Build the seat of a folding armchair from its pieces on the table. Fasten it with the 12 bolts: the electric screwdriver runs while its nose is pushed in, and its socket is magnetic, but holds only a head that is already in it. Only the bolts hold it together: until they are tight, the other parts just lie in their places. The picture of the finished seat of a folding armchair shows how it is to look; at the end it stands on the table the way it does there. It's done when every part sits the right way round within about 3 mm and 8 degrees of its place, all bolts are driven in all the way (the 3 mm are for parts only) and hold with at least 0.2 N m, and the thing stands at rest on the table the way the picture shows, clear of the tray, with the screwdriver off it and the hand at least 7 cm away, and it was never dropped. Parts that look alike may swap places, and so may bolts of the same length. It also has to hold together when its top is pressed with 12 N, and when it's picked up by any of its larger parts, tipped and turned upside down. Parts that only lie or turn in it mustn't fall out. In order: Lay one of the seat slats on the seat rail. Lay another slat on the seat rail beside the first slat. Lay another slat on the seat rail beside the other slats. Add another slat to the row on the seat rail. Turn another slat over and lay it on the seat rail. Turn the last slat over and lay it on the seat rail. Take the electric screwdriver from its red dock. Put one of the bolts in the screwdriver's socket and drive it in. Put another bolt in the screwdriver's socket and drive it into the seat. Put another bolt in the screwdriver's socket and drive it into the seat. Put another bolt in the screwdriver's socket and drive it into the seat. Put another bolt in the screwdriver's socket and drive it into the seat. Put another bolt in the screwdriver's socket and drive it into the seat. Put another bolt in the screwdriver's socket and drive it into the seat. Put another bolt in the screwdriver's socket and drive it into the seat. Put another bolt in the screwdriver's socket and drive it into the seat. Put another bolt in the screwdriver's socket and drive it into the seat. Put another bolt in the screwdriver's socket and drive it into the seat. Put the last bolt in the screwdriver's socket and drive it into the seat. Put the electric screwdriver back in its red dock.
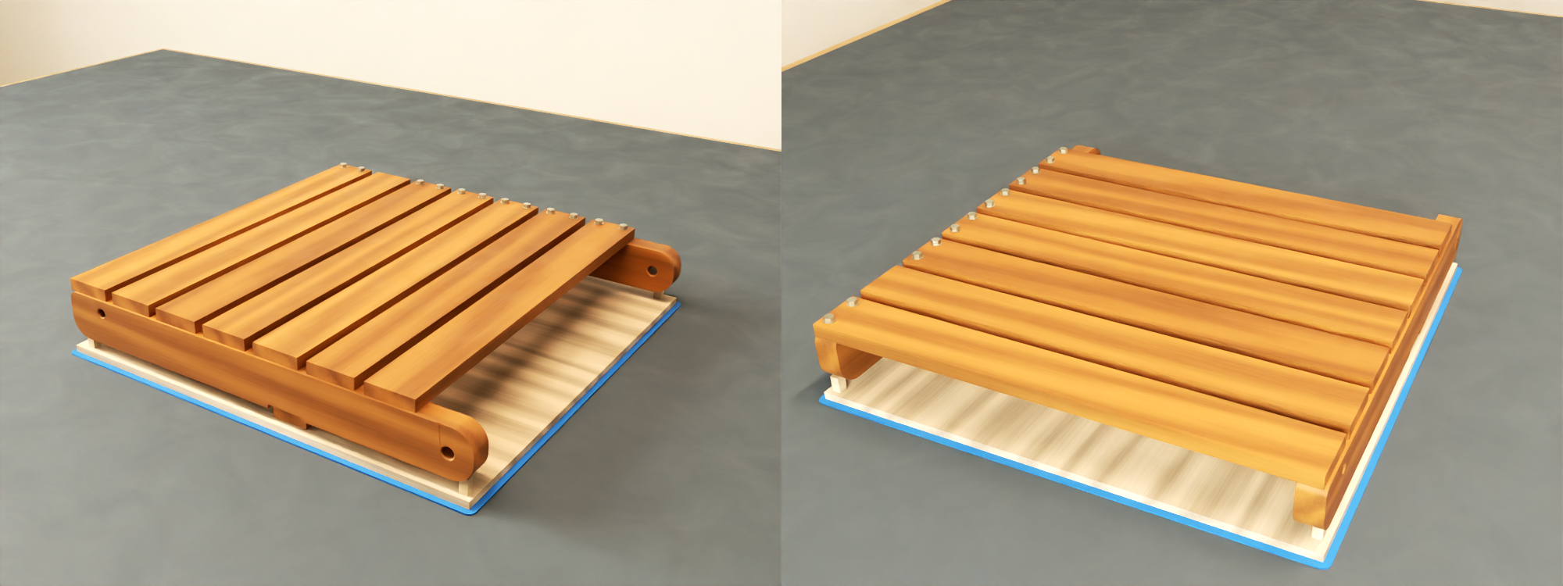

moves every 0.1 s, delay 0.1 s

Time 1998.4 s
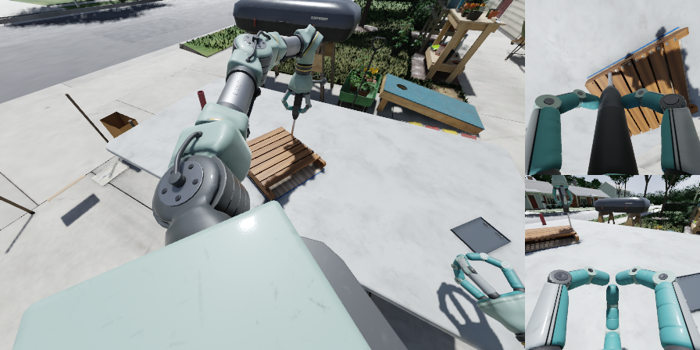C550 R630620283490513599586550502010t500487632i511507633m489507632e594611169 L535598425498600499560500420029t500521632i520485631m482490630e492537373 E564550

hold
hold
hold
hold
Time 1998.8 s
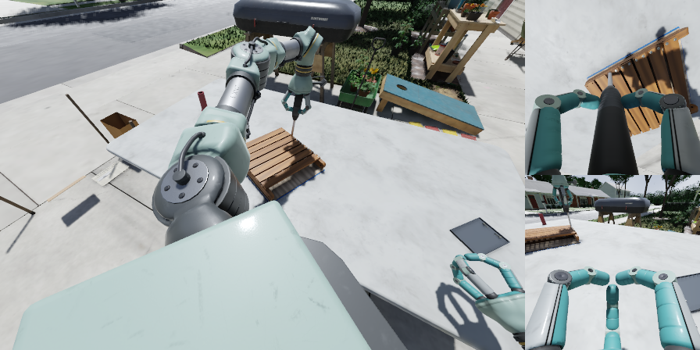C550 R630621283490513599586550502010t500487632i511507633m489507632e594611169 L535599425498600499560500420029t500521632i520485631m482490630e491541373 E564550

hold
hold
hold
hold
hold
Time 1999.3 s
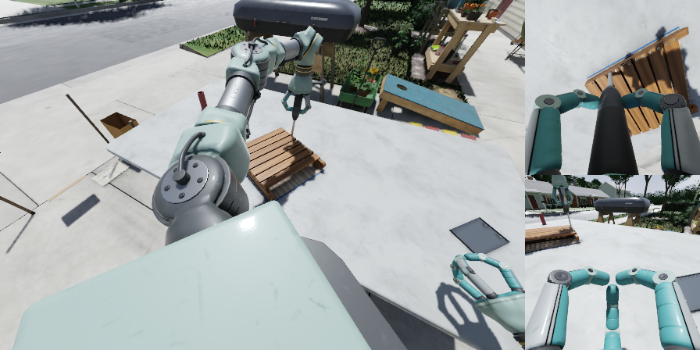C550 R630621283490513599586550502010t500487632i511507633m489507632e594611169 L535599425498600499560500420029t500521632i520485631m482490630e491541373 E564550

hold
hold
hold
hold
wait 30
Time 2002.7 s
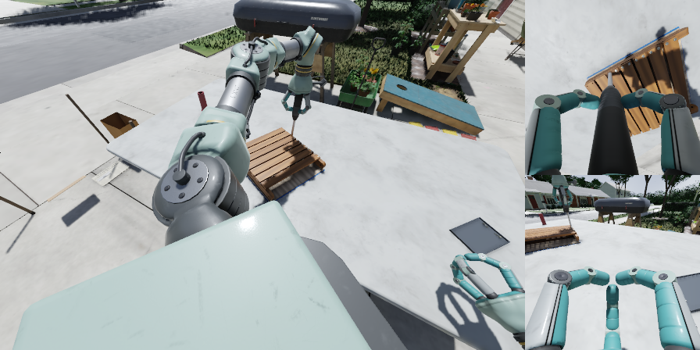C550 R630621283490513599586550502010t500487632i511507633m489507632e594611169 L535599425498600499560500420029t500521632i520485631m482490630e491541373 E564550

hold
hold
hold
hold
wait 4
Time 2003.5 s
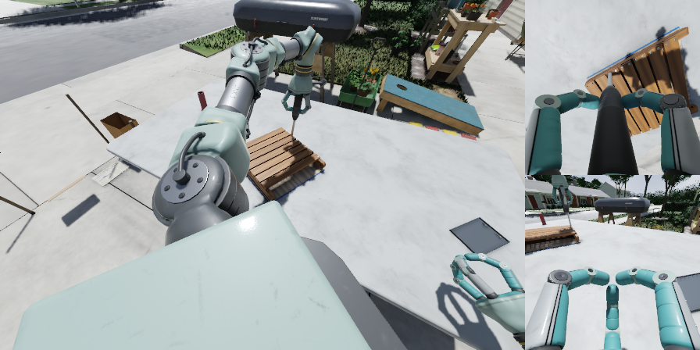C550 R630621283490513599586550502010t500487632i511507633m489507632e594611169 L535599425498600499560500420029t500521632i520485631m482490630e491541373 E564550

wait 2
L496517501t500486491i481514487m519511487
L496509500t500488493i484513489m516509490
L496500500t500492496i489508494m511506494
L496494499t500498499i497502499m503502499
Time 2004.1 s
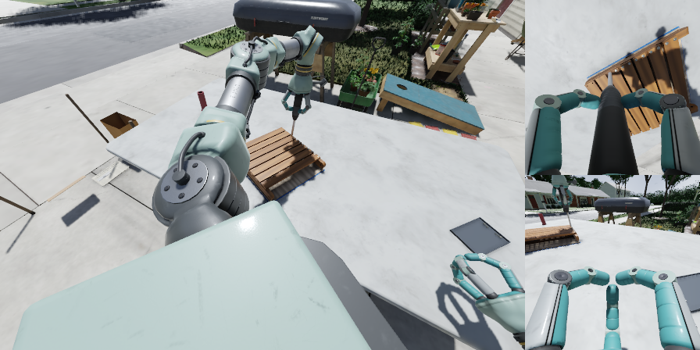C550 R630621282490513599586550502010t500487632i511507633m489507632e594611168 L535599424497600498560500420028t500521632i520485631m482490631e491540372 E564550

L496489498t500499500i499500500m501500500
L497489497t500499499
L498491497m501500499
hold
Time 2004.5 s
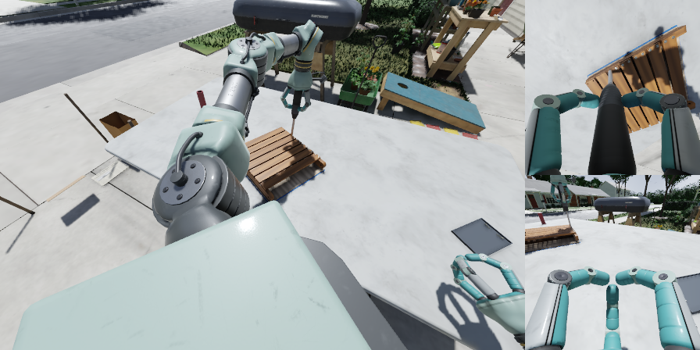C550 R630621281490514599586550502010t500487632i511507633m489507632e594611166 L534596423497600497559499420031t500522633i521485633m481489632e489539371 E564550

Li498501498m501501498
Lm502502498
Lt500496498i495507497m505503498
Lt500489494i487512491m513508492
L499497497t500483489i479515484m520511485
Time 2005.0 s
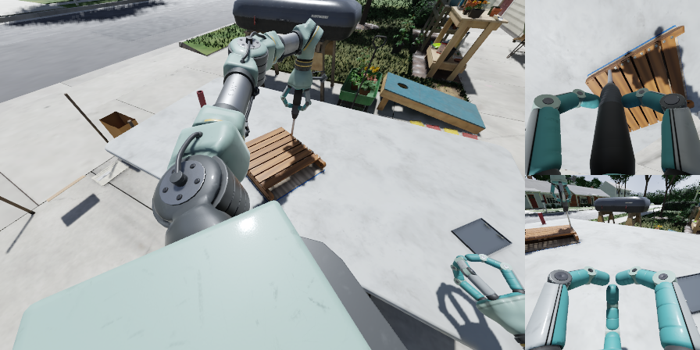C550 R630621281490514599586550502010t500487632i511507633m489507632e593611166 L534596423497600497559499420029t500522632i520486632m482490631e489538371 E564550

Lt500482489i478514483m521511484
L499496498
L499495499m520511484
L499491499t500483488
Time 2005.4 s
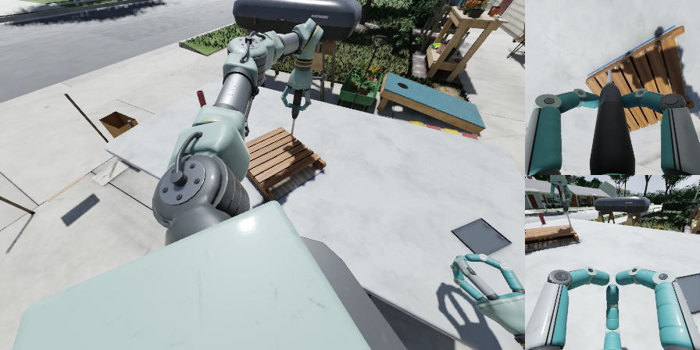C550 R630621281490514599586550502010t500487632i511507633m489507632e593611166 L534596423497600497560499420028t500521633i521486632m483490631e489538371 E564550

L499485498m520512484
L499478497
L499473497
L499475497
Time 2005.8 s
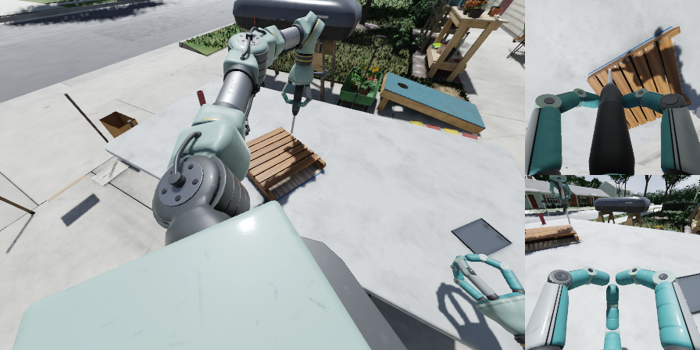C550 R630621281490514599586550502010t500487632i511507633m489507632e593611166 L534591423497600497559499420028t500521633i521486633m483490631e490536370 E564550

L500486497i477514482
L499497497
L499501498
hold
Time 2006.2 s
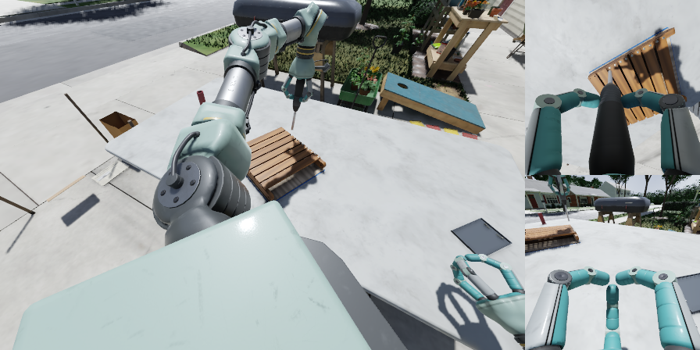C550 R630621281490514599586550502010t500487632i511507633m489507632e593611166 L534587423497600497559499420028t500521633i521486633m483490631e491534370 E564550

hold
hold
hold
Lm519512485
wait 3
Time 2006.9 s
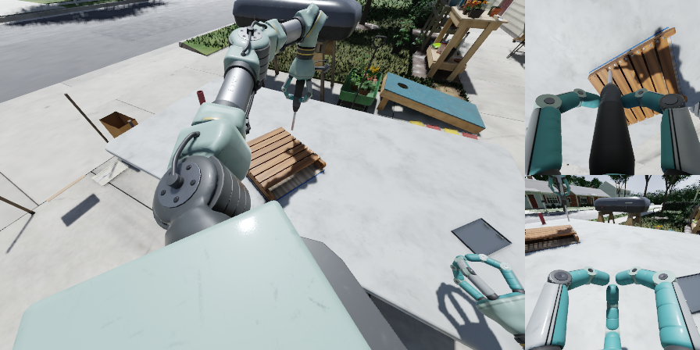C550 R630621281490514599586550502010t500487632i511507633m489507632e593611166 L534587423497600497559499420028t500521633i521486633m483490631e491534370 E564550

hold
L499495498
L499488499
L499478499
L499472499
L499472498
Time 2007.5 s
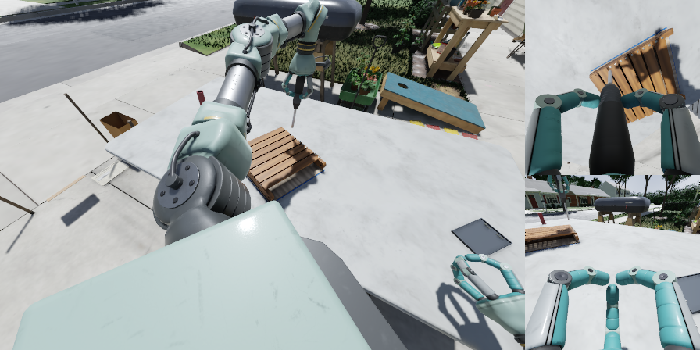C550 R630621281490514599586550502010t500487632i511507633m489507632e593611166 L534583423497600497559499420028t500521633i521486633m483490631e492532369 E564550

L499481497
L499490497
Li477513482
L499497498
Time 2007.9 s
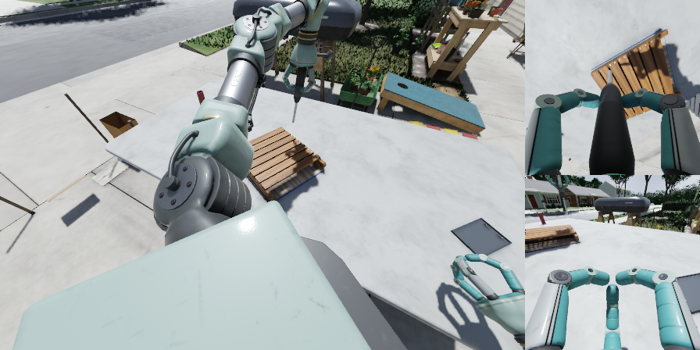C550 R630621281490514599586550502010t500487632i511507633m489507632e593611166 L534577423497600497559499420028t500521633i521486632m483490631e494529368 E564550

hold
hold
hold
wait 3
B502498504
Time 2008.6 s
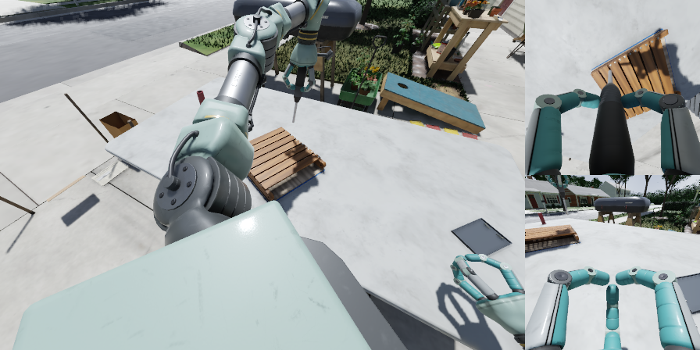C550 R630621281490514599586550502010t500487632i511507633m489507632e593611166 L534577423497600497559499420028t500521633i520486632m483490631e494529368 E564550

Lt500483487 B505494515
B510488528
B515482540
B520478551
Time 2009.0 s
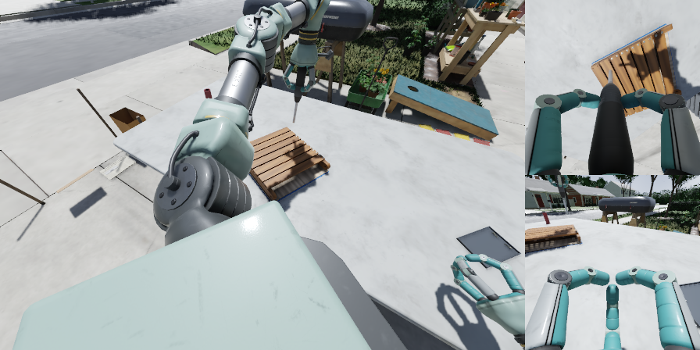C551 R630621281490514599587550502010t500487632i511507633m489507632e592611165 L534577423497600497559499420028t500521632i520485632m483490631e497528368 E564550

Lt500483488 B523474561
B526471569
B528470573
B529469575
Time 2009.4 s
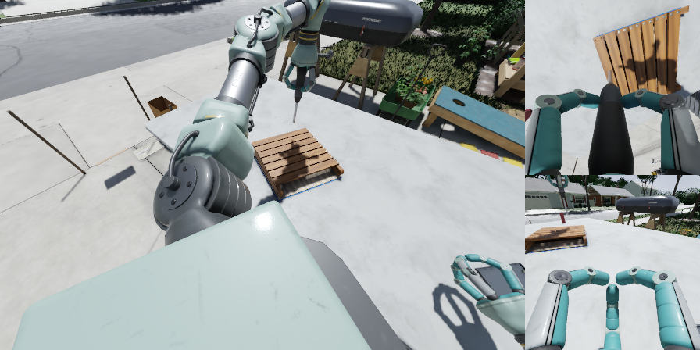C550 R630621281490514599586550502010t500487632i511507633m489507632e590611165 L534577424497600497559499420028t500521632i520485632m483490631e497529369 E564550

B529469575
Li477513483 B528470573
B526472568
Lm519512486 B522475560
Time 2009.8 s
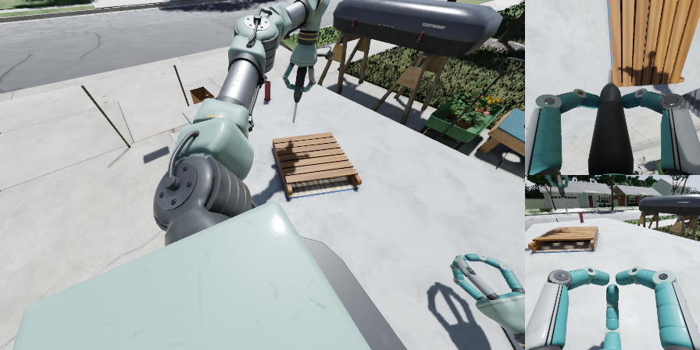C550 R630621282490514599586550502010t500487632i511507633m489507632e590611165 L534577424497600497559499420028t500521632i520485633m483490631e496529369 E564550

B518479550
Li478513483 B514483538
Lt500484488m520511485 B510488526
Li479513484 B505495513
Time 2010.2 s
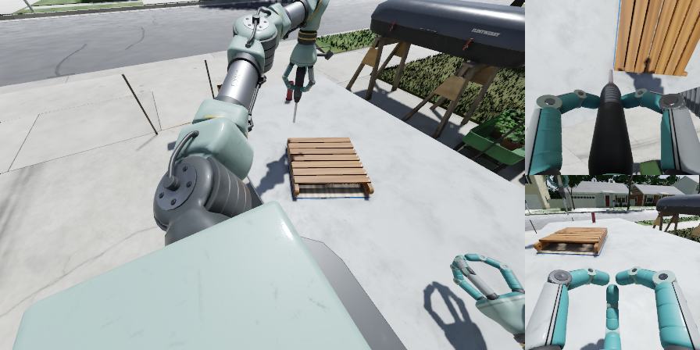C550 R629621281490514599586550502010t500487632i511507633m489507632e592611166 L533577424497600497559499420028t500521632i519485633m482490632e494529369 E564550

Lt500484489m519510486
hold
hold
hold
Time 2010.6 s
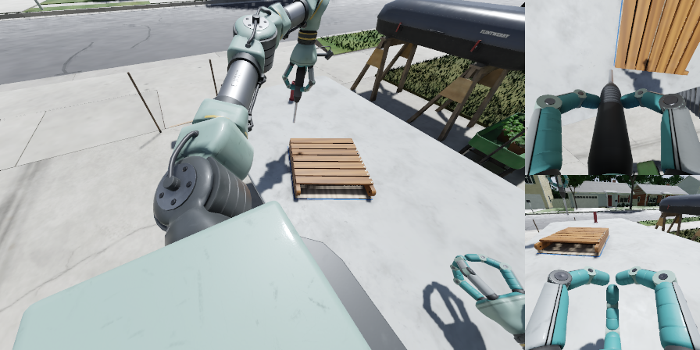C550 R630621281490514599586550502010t500487632i511507633m489507632e594611166 L534577424497600497559499420028t500521632i520485633m482490632e494529368 E564550

hold
hold
hold
hold
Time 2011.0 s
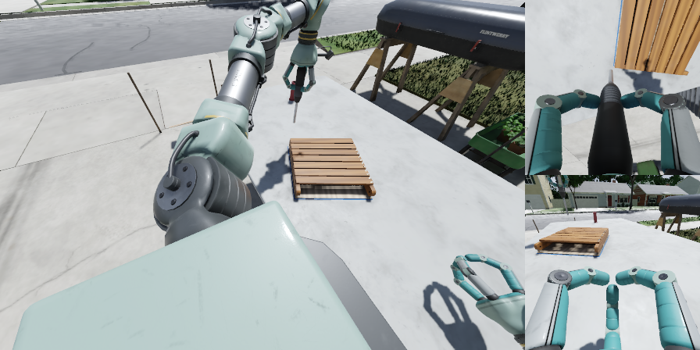C550 R630621281490514599586550502010t500487632i511507633m489507632e593611166 L534577423497600497559499420028t500521632i520485633m482490632e494528368 E564550

hold
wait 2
Lt500485489i480513484
hold
hold
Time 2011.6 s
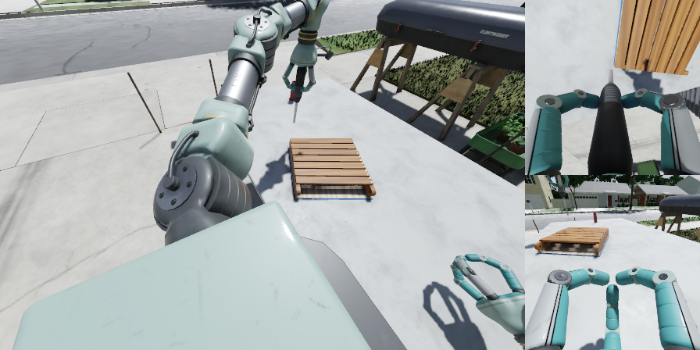C550 R630621281490514599586550502010t500487632i511507633m489507632e593611166 L534577424497600497559499420028t500521632i520485633m482490632e494529368 E564550

hold
E494500
Lm519509486 E475500
E447500
E415500
Li479512484 E386500
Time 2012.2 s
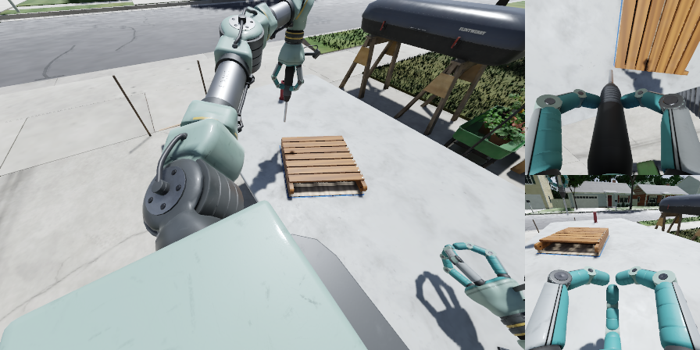C550 R625621293481514597586550509010t500487632i511507633m489507632e599611175 L517577426497600496566499425028t500521632i520485633m483490632e482529367 E559550

E363500
E348500
E343500
E347500
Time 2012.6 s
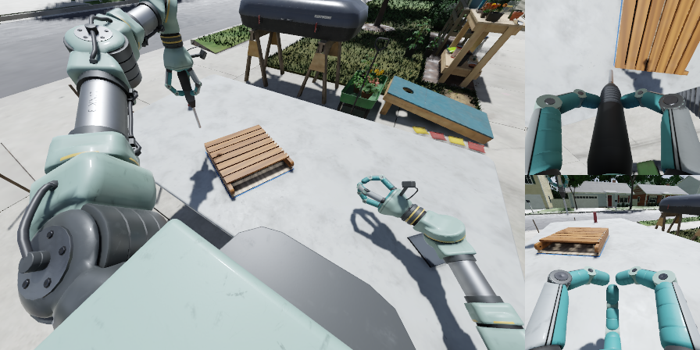C551 R575621348434514574569550552010t500487632i511507633m489507632e614611234 L414577406500600496595499470028t500521632i520485633m483490632e415528339 E528550

E361500
E384500
E414500
E448500
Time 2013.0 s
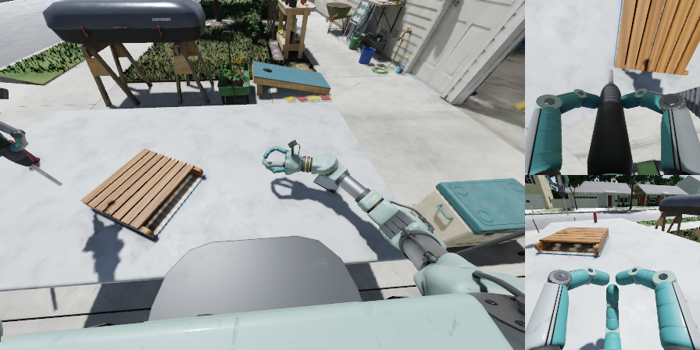C550 R493621370403514521525550583010t500487632i511507633m489507632e591611299 L328577323502600496595499531028t500521632i520485633m483490632e368529269 E492550

hold
hold
hold
hold
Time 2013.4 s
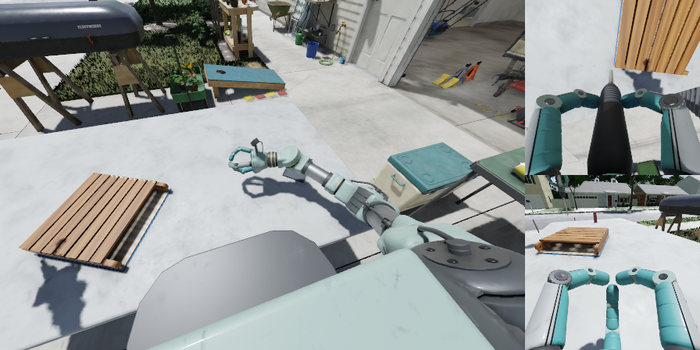C550 R468621366401514504510550586010t500487632i511507633m489507632e577611314 L314577291503600497588499548028t500521632i520485633m483490632e363529245 E482550

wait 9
Li479513483
hold
hold
hold
Lm520509486
hold
hold
hold
Lm519509486
hold
hold
hold
Li478513483
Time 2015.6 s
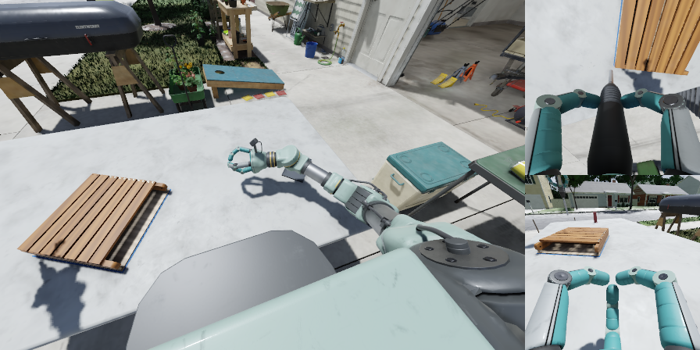C550 R468621366401514504510550586010t500487632i511507633m489507632e577611314 L314577291503600497588499548028t500521632i520485633m483490632e363529244 E482550

hold
hold
hold
hold
hold
hold
hold
hold
hold
hold
hold
hold
Lt500485490
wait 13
R501497499
R502491499
R503485500498500499500
R508483502491501497500
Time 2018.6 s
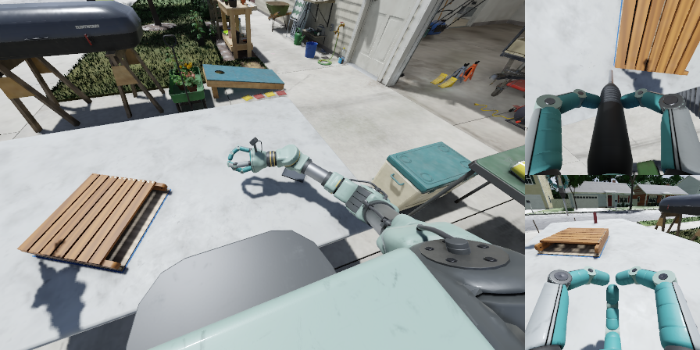C550 R468620366401514504510550586011t500487632i511507633m489507632e577611314 L314577291503600497588499548028t500521632i520485633m483490632e363529244 E482550

R514485504483503494500
R521493506475505491500
R526499508471507489500
R527503509468509488500
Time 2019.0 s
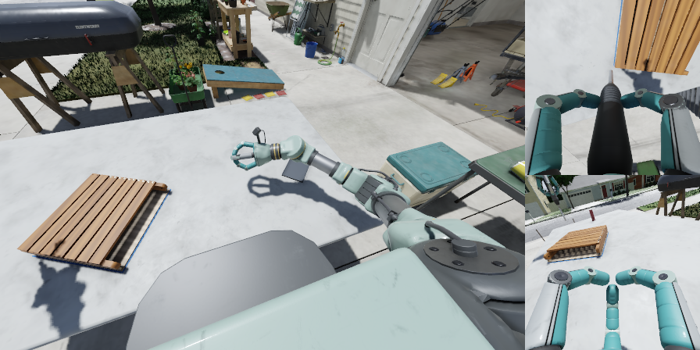C550 R473616368403524504519568571011t500487632i511507633m489507632e583604318 L314577291503600497588499548028t500521632i520485633m483490632e363529244 E482550

R526503509468511488500
R525502509468512488500
R525502508469513488500t500499500m499501500
R526503508469514488500
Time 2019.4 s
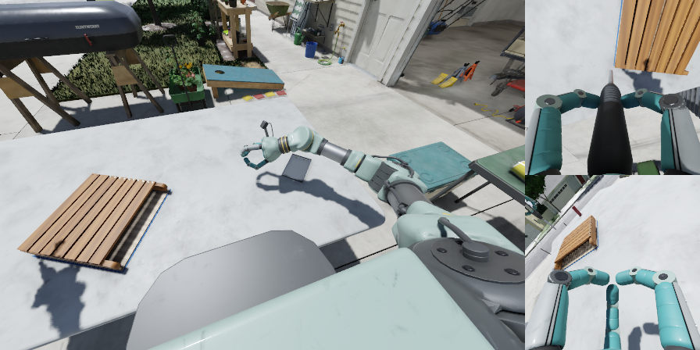C550 R483619372409540503539586533011t500487632i511507633m489507632e589593322 L314577291503600497588499548028t500521632i520485633m483490632e363529244 E482550

R527504508470516488500
R528504508471517488500 Li478512482
R527503508472518488500i501500499
R526502509473519488500
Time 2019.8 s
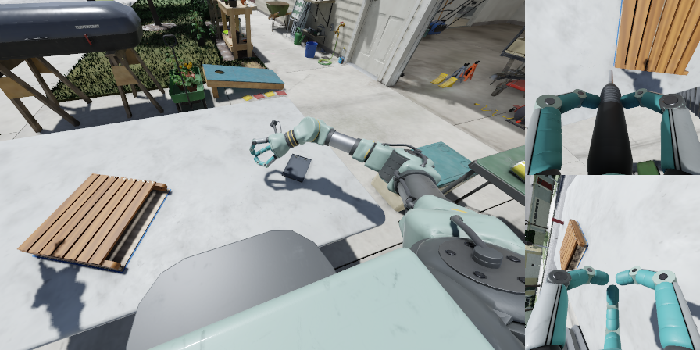C550 R493621375417556503555583489012t500486633i511507633m488507632e593584325 L314577291503600497588499548028t500521632i520485633m483490632e363529244 E482550

R525502510474521488500i501500500
R526504510474522488500
R527505509475523488500t500499500m499500500
R526505507476523487500
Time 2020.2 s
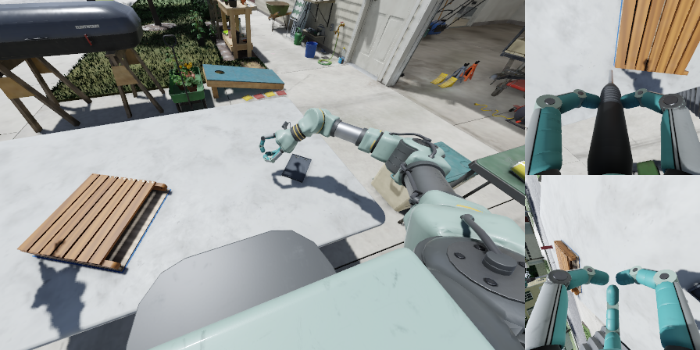C550 R503623378428569503558562447013t500486632i512507633m488507632e595577327 L314577291503600497588499548028t500521632i520485633m483490632e363529244 E482550

R525504508478524487500
R524502508479526487500
R525502509480527488500i501501500
R525502508481528488500
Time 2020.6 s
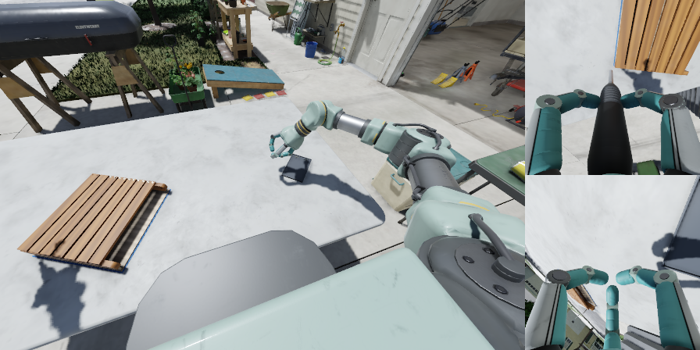C550 R513625381442581502543533416014t500485633i512507633m487507632e595571328 L314577291503600497588499548028t500521632i520485633m483490632e363529244 E482550

R525503508482528488500
R524504509483529487500
R524504510484529487500
R525504509486530487500 Li477513482
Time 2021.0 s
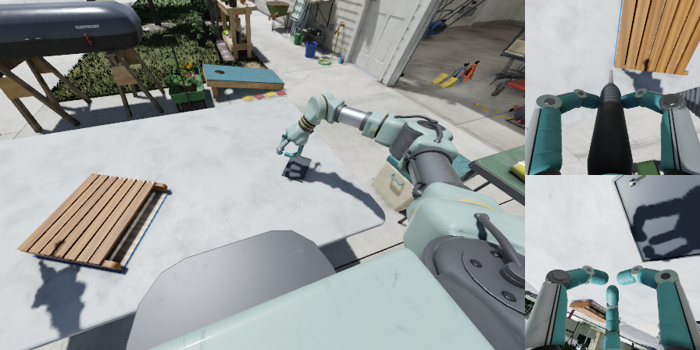C550 R522627385456590501511506401014t500485632i513508633m487507633e594567330 L314577291503600497588499548028t500521632i520485633m483490632e363529244 E482550

R526504508487531487500
R526504507489531487500
R526505508490531487500
R526505508492532487500
